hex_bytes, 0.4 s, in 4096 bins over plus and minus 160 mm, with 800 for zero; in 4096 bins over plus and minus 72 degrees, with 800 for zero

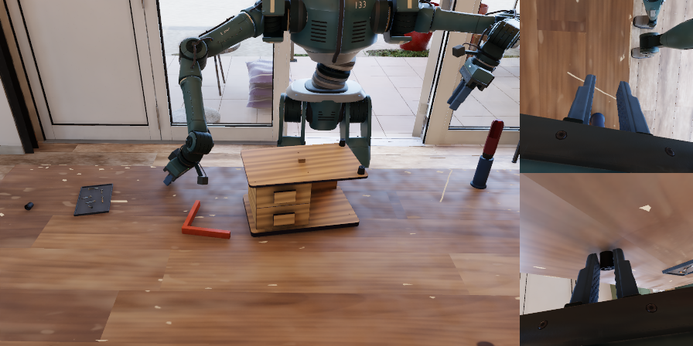R -281 734 1148, -54 79 31, -50 0 -86, 17. L 551 477 1149, -37 93 7, 19 0 98, 26. Base. Camera 753, 0 53 85, 100 0 0

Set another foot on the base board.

7978037CB808AE67FFFFF800800800800800800C26800800800
